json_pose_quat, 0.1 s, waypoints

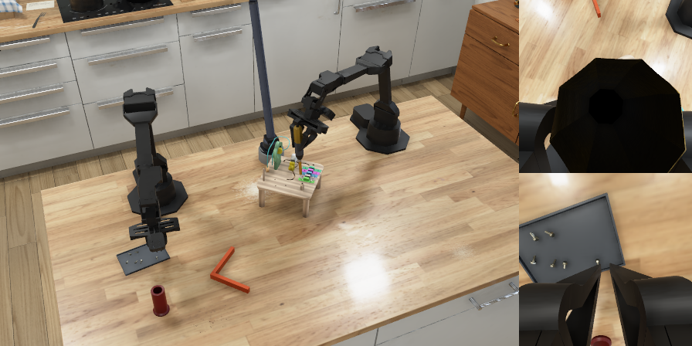R 353 -533 46, -1 2 -100, 12 99 2, 10. L 269 -17 241, 14 -39 -91, -94 -33 -1, 28. Camera 1589 -671 1310, -73 28 -63, 37 93 -1
{"right": {"position": [0.353, -0.533, 0.046], "rotation": [0.003, -0.062, -0.998, -0.008], "gripper": 0.010}, "left": {"position": [0.269, -0.017, 0.241], "rotation": [0.120, 0.796, -0.566, 0.175], "gripper": 0.028}}

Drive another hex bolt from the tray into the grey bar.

{"right": {"position": [0.353, -0.542, 0.031], "rotation": [0.001, -0.057, -0.998, 0.001]}, "left": {"position": [0.269, -0.017, 0.242], "gripper": 0.023}}
